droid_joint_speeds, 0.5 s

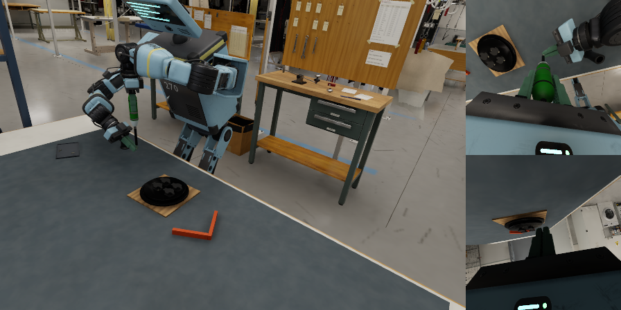R joints 77 23 -71 92 99 -54 125, 440 70 861, -20 80 -57, -97 -24 1, 2. L joints 125 27 -85 106 102 -97 50, 440 82 1052, -1 1 -100, -51 -86 0, 33. Torso joints 428. Base. Camera 1126 1044 1466, -74 -49 -47, -59 80 10

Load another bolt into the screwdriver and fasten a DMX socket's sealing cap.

[0.01, 0.00, 0.00, 0.01, 0.00, 0.00, 0.02, 1.00, 0.00, 0.00, 0.00, 0.00, 0.00, 0.00, 0.00, 1.00, 0.000, 0.000, 0.000, 0.000]
